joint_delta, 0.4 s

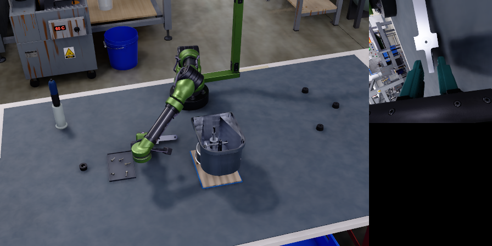R joints 10 70 -42 69 -39 133 3, 275 -243 41, -84 19 -51, 50 -10 -86, 26. Camera 1641 -423 1209, -76 19 -62, 25 97 -2

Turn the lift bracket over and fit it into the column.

R496497498518517478513494
